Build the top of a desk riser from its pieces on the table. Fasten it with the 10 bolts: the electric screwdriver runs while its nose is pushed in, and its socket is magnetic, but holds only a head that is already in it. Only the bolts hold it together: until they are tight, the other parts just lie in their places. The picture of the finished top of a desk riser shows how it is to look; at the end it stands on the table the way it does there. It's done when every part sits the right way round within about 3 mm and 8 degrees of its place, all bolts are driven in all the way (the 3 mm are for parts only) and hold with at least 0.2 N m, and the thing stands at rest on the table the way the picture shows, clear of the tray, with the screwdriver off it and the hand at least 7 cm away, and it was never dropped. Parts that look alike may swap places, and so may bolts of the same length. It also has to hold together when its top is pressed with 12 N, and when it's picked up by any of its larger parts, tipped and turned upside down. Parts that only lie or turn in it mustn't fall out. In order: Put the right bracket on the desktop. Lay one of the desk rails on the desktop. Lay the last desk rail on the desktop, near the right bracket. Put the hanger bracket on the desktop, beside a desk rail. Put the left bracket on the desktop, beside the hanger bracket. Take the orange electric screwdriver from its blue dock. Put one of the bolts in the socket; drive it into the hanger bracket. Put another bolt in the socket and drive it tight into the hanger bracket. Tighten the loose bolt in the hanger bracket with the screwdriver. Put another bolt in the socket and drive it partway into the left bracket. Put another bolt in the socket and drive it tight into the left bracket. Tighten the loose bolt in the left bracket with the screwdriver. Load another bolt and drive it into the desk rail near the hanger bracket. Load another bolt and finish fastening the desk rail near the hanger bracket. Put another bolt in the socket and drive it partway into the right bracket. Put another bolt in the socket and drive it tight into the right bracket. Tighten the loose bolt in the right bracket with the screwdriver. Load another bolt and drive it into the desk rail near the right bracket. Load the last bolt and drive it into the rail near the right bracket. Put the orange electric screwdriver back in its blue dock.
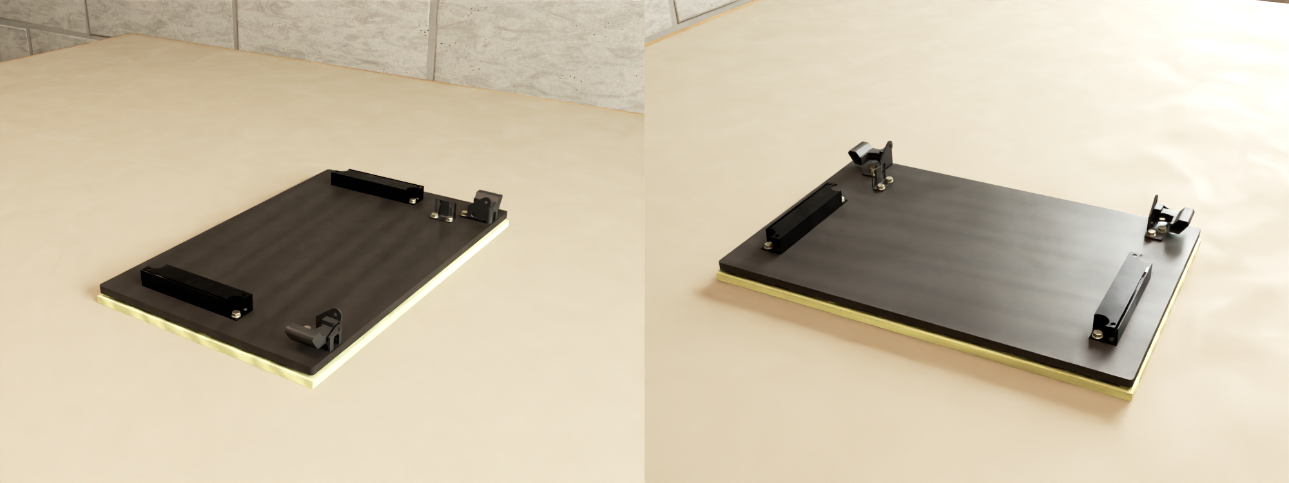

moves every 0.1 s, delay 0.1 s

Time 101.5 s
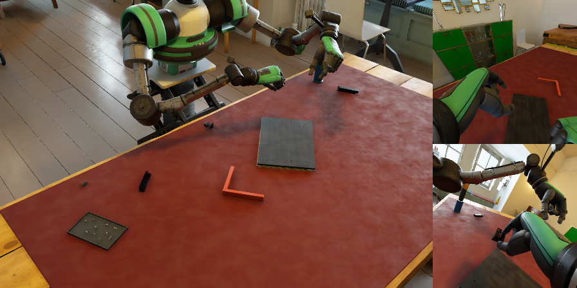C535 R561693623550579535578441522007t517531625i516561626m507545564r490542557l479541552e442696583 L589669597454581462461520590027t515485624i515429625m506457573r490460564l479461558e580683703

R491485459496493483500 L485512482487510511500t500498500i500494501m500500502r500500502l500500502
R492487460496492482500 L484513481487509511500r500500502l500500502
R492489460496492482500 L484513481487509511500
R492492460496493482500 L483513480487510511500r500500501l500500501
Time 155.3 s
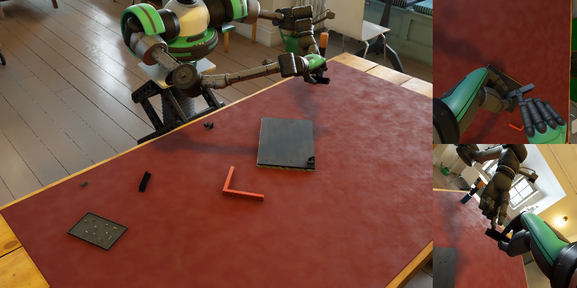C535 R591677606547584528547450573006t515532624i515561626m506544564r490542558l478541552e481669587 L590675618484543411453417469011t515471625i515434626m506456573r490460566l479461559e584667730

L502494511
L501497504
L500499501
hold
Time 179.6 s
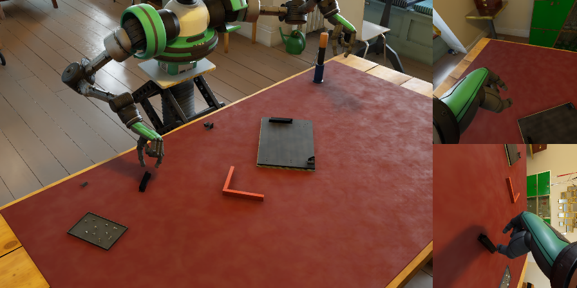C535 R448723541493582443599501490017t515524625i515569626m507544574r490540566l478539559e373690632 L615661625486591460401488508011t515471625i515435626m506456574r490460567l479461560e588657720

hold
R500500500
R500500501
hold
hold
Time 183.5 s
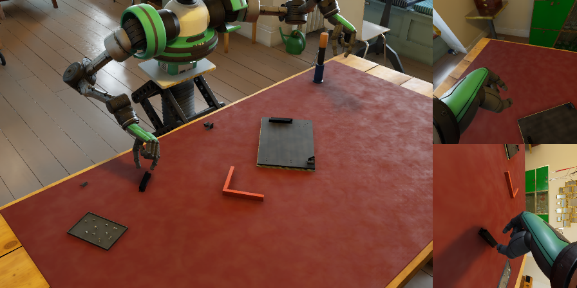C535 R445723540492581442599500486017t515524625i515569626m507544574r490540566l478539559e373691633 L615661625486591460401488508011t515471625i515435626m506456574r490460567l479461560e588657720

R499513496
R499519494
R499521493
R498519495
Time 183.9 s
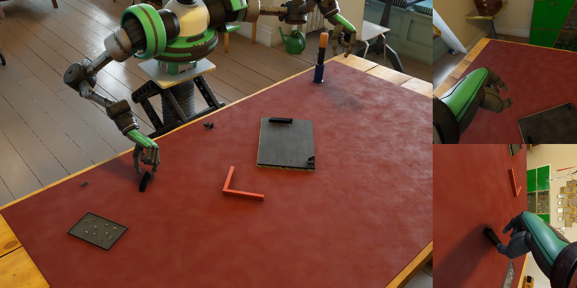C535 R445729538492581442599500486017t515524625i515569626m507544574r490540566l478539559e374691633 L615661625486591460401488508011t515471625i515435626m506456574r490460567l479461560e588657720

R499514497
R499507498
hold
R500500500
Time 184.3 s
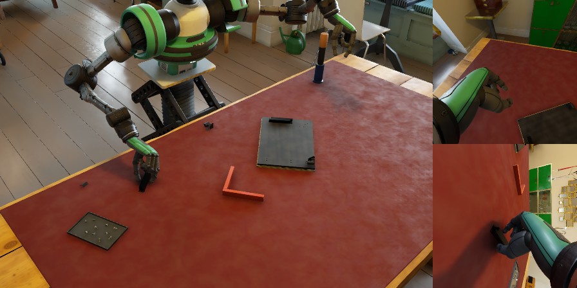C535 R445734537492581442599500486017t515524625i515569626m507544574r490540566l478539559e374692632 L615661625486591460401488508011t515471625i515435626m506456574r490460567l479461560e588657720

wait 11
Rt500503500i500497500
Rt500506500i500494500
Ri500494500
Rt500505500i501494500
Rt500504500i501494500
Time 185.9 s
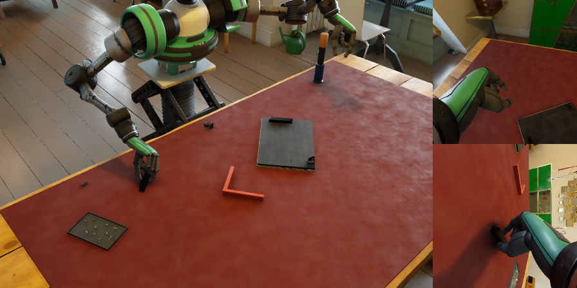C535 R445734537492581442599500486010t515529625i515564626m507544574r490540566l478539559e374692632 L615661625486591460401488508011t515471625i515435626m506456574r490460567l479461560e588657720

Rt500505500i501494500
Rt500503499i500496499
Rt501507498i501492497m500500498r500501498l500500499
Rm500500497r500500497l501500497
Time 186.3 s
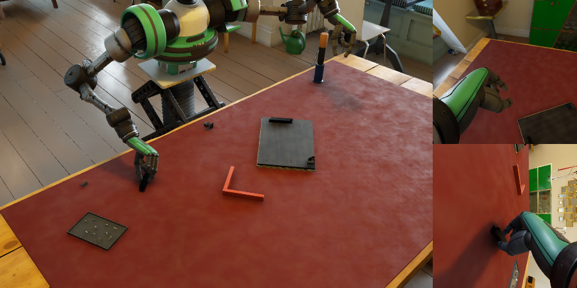C535 R445734537492581442599500486006t515531625i515561626m507544574r490540566l478539559e374692632 L615661625486591460401488508011t515471625i515435626m506456574r490460567l479461560e588657720

Rt501510497i502491497m500500497
Rm500500497r500500497l501501497
Rm500500497r500500497l500500498
Rt501509498i501491498m500500497l500500498
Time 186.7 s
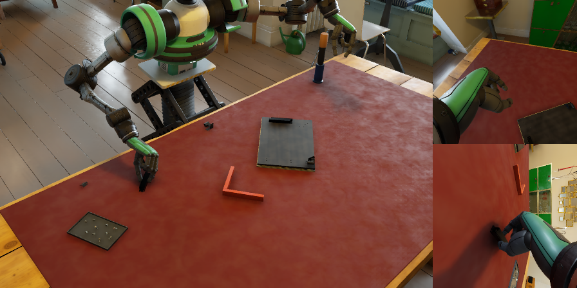C535 R445734537492581442599500486005t515532624i516560626m507544570r491540562l479540556e374692632 L615661625486591460401488508011t515471625i515435626m506456574r490460567l479461560e588657720

R500494500m500500497r500500497l500500498
R500487500m500500497l500501498
R500483500m500500497r499501498
R500484500l500501499
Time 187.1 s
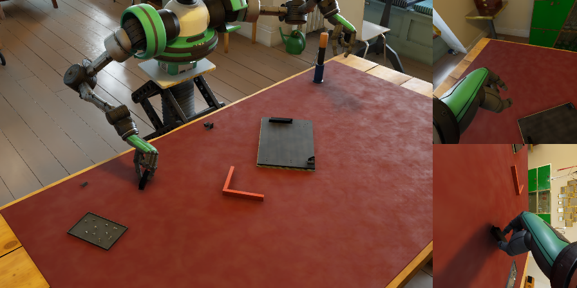C535 R445731537492581442599500486005t515532625i516560626m507544566r491540559l479540553e374692632 L615661625486591460401488508011t515471625i515435626m506456574r490460567l479461560e588657720

R500489500r500501499l500501499
Rr500502499
hold
hold
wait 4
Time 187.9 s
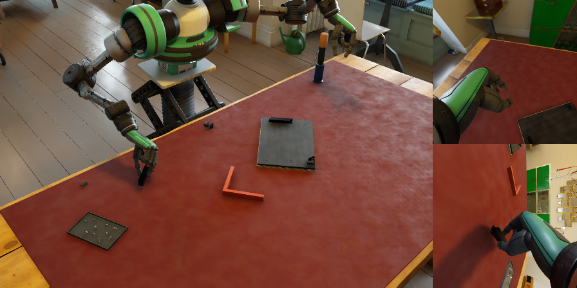C535 R445727537492581442599500486005t515532625i516560626m507544565r490542557l479541552e373691631 L615661625486591460401488508011t515471625i515435626m506456574r490460567l479461560e588657720

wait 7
R505499502500498500500 L499499499500503498500
R512497503500495500500 L498499495500507496500
R523495505500490501500 L496499492501511494500
R534494508500485501500 L495498490501515493500
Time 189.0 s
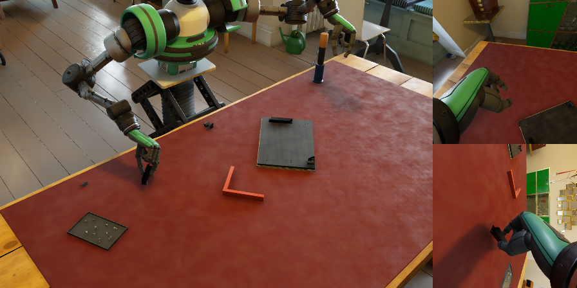C535 R448726537495581441600500491005t515532625i516560626m507544565r490542557l479541552e373691630 L614661624487591462401492515011t515471625i515435626m506456574r490460567l479461560e588657721

R541493510500483500500 L495498489501516492500
R545492510500482500500 L496498488501516492500
R546492510500481499500 L496498490501515493500
R546492509500480499500e510491461 L496498492500512494500
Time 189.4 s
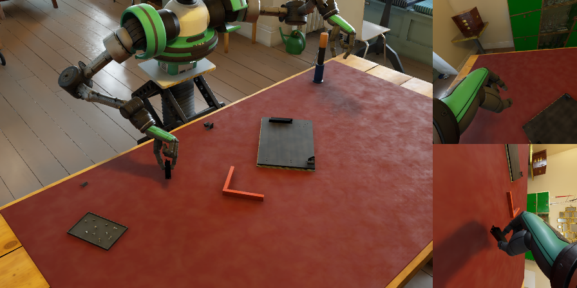C535 R466723541508581441599501516005t515532625i516560626m507544565r490542557l479541552e374688618 L613660619489594467407502537011t515471625i515435626m506456574r490460567l479461560e588657720

R545492509500481499500 L497499495500508496500
R546492510500481499500
R545493510501481500500
R545494510501481500500e527497465
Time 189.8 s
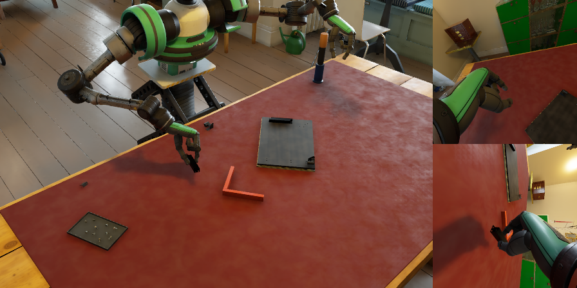C535 R486721546524581446591501542005t515532625i516560626m507544565r490543557l479541552e379683601 L612660618490594468411506545011t515471625i515435626m506456574r490460567l479461560e588658719

R545496509500481499500t502508498
R546496510500480498500
R546497510501480499500
R547497509501481499500
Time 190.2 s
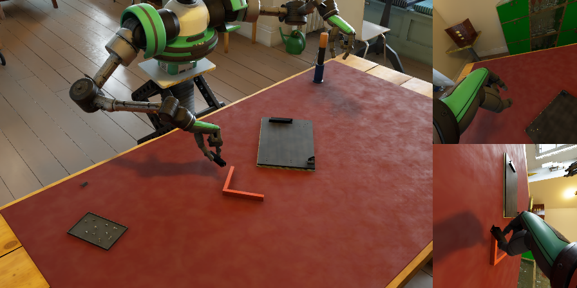C535 R504719550538581455576501565005t516532625i516560626m507544565r490543557l479541552e392685589 L612660618490594468411506545011t515471625i515435626m506456574r490460567l479461560e588657720

R547498510501481499500t500509498
R547499511501481499500
R547499511501481499500
R546499510501481499500
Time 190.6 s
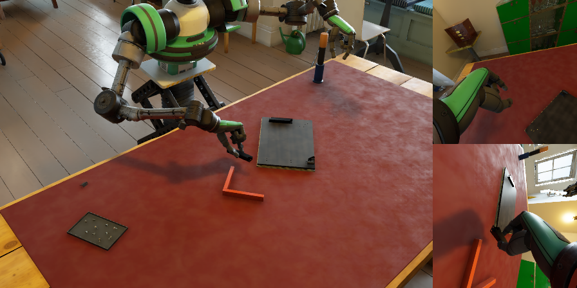C535 R525719554549581468556499583005t516532625i516560626m507544565r490543557l479541552e414693583 L612660618490594468411506545011t515471625i515435626m506456574r490460567l479461560e588657720

R545499509501481499500
R546500509501481499500
R545501508500482500500
R543504507500483500500
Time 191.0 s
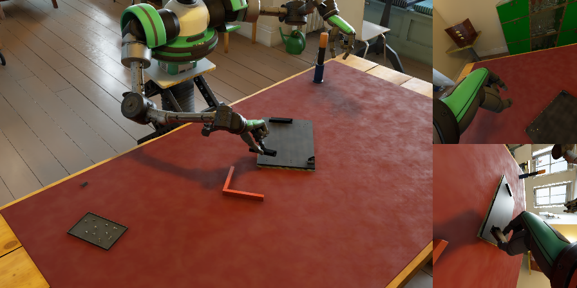C535 R544719559557581484530497595005t515532625i516560626m507544565r490543557l479541552e437693580 L612660618490594468411506545011t515471625i515435626m506456574r490460567l479461560e588657720

R533509506500487499500
R520516504500493499500
R508519501500497500500
R502518500
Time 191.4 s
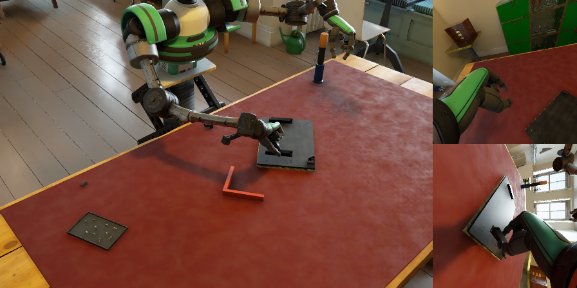C535 R556724561559581494515497599005t515532625i516560626m507544565r490543557l479541552e456688581 L612660618490594468411506545011t515471625i515435626m506456574r490460567l479461560e588657720

R499512500
R499506500
hold
hold
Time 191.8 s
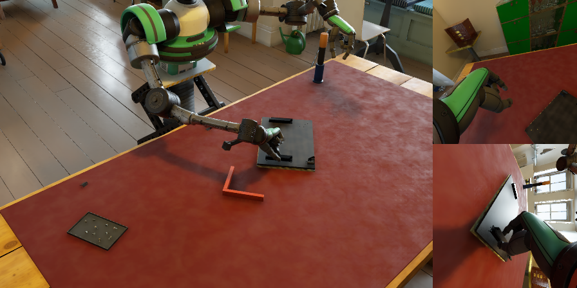C535 R556728561559581494514497599005t515532625i516560626m507544565r490543557l479541552e458688582 L612660618490594468411506545011t515471625i515435626m506456574r490460567l479461560e588657720

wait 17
R500500501t501508498i501492497
R500502501t501507498i501493498l500500501
R500504501t501506498m500500501r500499501
R500504500i501494498m500500502r500499502l500499502
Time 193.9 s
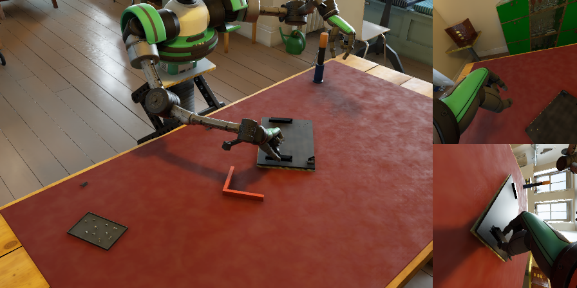C535 R557729561559581494514497599005t516532625i516560626m507544565r490543557l479541552e458689582 L612660618490594468411506545011t515471625i515435626m506456574r490460567l479461560e588657720

R500503500t500505499i500494498m500500503r500499502
Rr500500502l501499502
Ri500495499
Rt501505499m500500502r500500502
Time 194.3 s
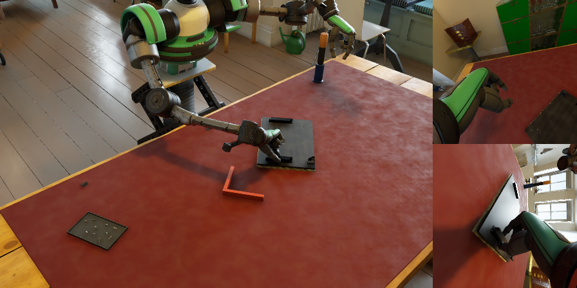C535 R557730561559581494514497599006t515531625i515560626m507544568r490541560l479540554e458689582 L612660618490594468411506545011t515471625i515435626m506456574r490460567l479461560e588657720

Rl500500501
R500500500
hold
hold
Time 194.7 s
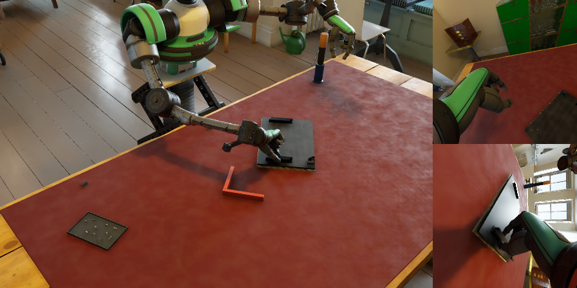C535 R557730561559581494514497599006t515531625i515561626m507544569r490541562l479540556e458689582 L612660618490594468411506545011t515471625i515435626m506456574r490460567l479461560e588657720

hold
Rt501504499
hold
Rl500500501
Ri501496499
Rt500502500i500498500
Rt500499500i500501500l500500499
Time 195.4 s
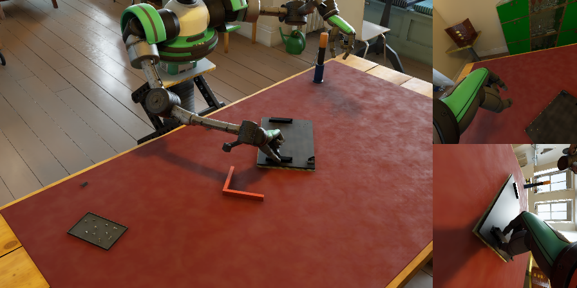C535 R557730561559581494514497599006t515531625i516561626m507544569r490541562l478540556e458689582 L612660618490594468411506545011t515471625i515435626m506456574r490460567l479461560e588657720

Rl500500499
Rt500498500i500502500
Rt500498500
Rt500496500i499504500
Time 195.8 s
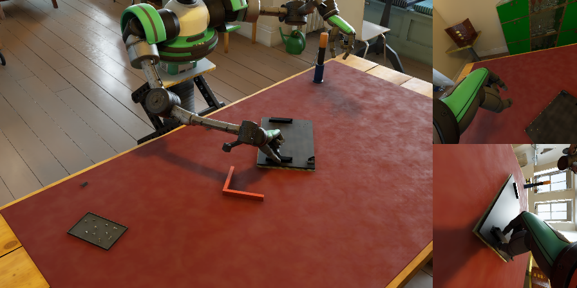C535 R557730561559581494514497599009t515529625i515563626m507544569r490541562l478540556e458689582 L612660618490594468411506545011t515471625i515435626m506456574r490460567l479461560e588657720

R500499501500499499500t500495499i499507499m500500502r500499502l501500502
Rt500497499i500505499m499500503r500499503l501499503
R500500500500500500500r500499503
Rm500500502r500500502l500500502
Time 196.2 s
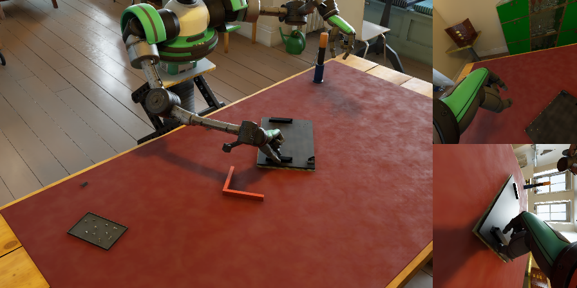C535 R557730562559580495513497599016t515525624i515568625m506544572r490540564l479539558e458689582 L612660618490594468411506545011t515471625i515435626m506456574r490460567l479461560e588657720

R498496500m500500502l500500501
R496489501i500499500r500500501l500500501
R494482501
R493477501
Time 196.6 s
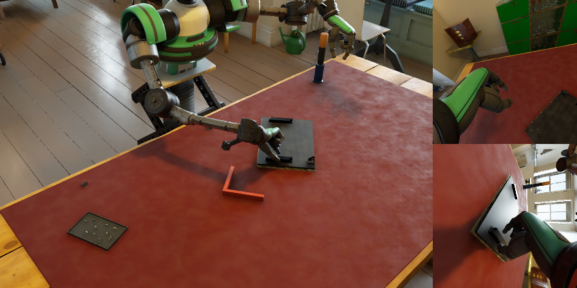C535 R556727562559581494514497599016t515525624i515568625m506544574r490540566l479539559e457689582 L612660618490594468411506545011t515471625i515435626m506456574r490460567l479461560e588657720

R493478500
R494482500
R497489500
hold
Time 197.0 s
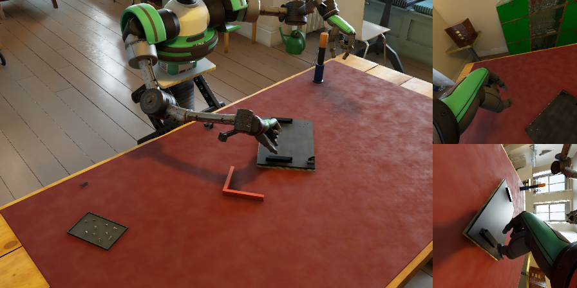C535 R553719562559581494514497599016t515525624i515568625m506544574r490540566l479539559e454688580 L612660618490594468411506545011t515471625i515435626m506456574r490460567l479461560e588657720

hold
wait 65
Rt500498501i499504501
Rt500488502i499515502
Rt500475502i500525501
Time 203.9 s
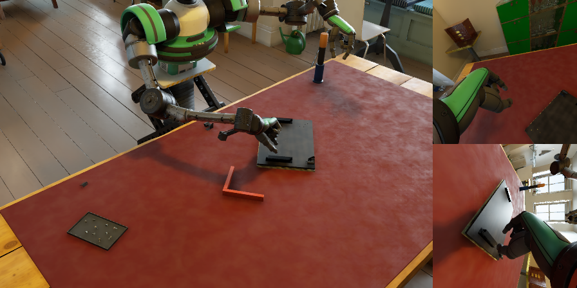C535 R553719562559581494514497599018t515524625i515570626m506544574r490540566l479539559e454688580 L612660618490594468411506545011t515471625i515435626m506456574r490460567l479461560e588657720

Rt501471499i501531497
Rt501475496i501523496
Rt500485497
hold
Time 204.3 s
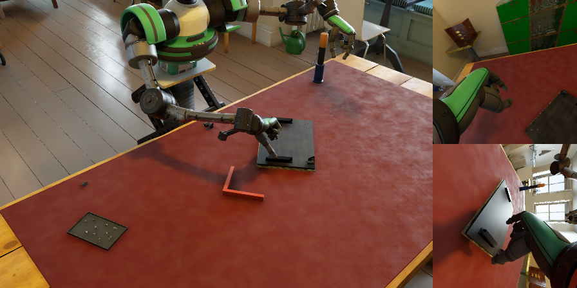C535 R553719562559581494514497599066t516493624i515604624m506544574r490540566l479539559e454688580 L612660618490594468411506545011t515471625i515435626m506456574r490460567l479461560e588657720

hold
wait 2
B500497500
B499491500
B497483500
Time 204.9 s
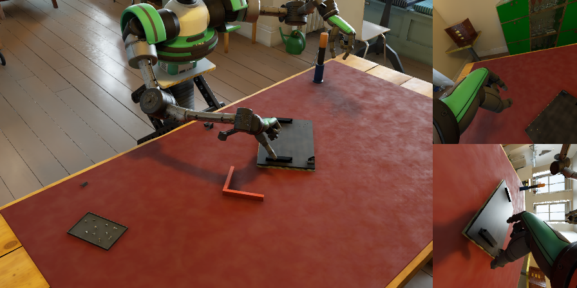C535 R553719561559581494514497599072t515488623i515605624m506544574r490540566l479539559e454688580 L612660618490594468411506545011t515471625i515435626m506456574r490460567l479461560e588657719

B496477500
B495470500
B495464500
R499500500 B494459500
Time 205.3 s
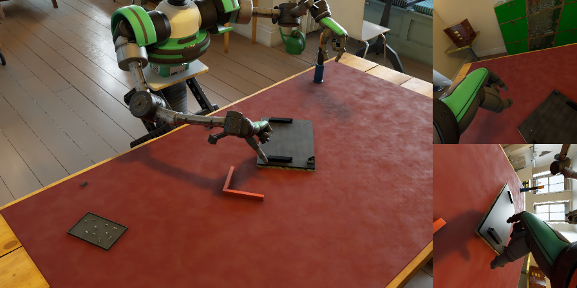C535 R544719556559581494514497599072t515488623i515605624m506544574r490540566l479539559e446688575 L602660612490594468411506545011t515471625i515435626m506456574r490460567l479461560e580657714

B493454500
B492449501
B492444501
B491441500
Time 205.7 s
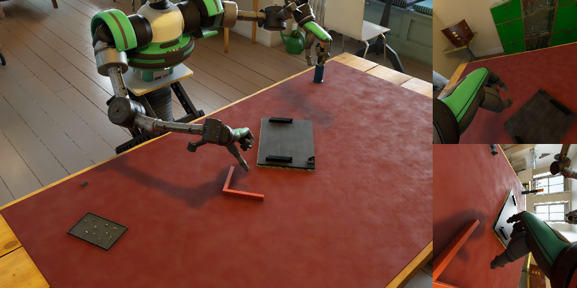C535 R527719545559581494514497599072t515488623i515605624m506544574r490540566l479539559e430688565 L586660601490594468411506545011t515471625i515435626m506456574r490460567l479461560e564657704

B490438500
B490436500
B490434500
B490434500
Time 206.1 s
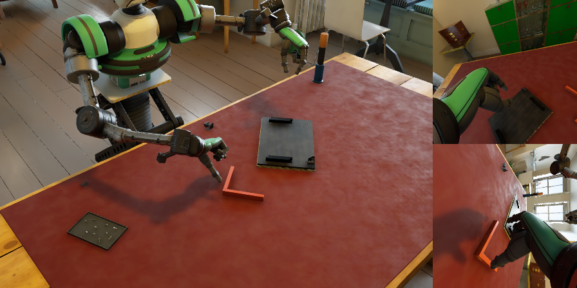C535 R504719531559581494514497599072t515488623i515605624m506544574r490540566l479539559e408688551 L563660587490594468411506545011t515471625i515435626m506456574r490460567l479461560e542657690

B490434501
B490435500
B490437500
B491439500
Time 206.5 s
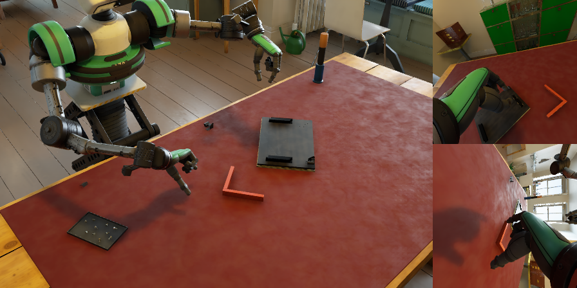C535 R481719516559581494514497599072t515488623i515605624m506544574r490540566l479539559e385688536 L540660572490594468411506545011t515471625i515435626m506456574r490460567l479461560e519657675

B491442501
B492446500
B492450500
B493455500
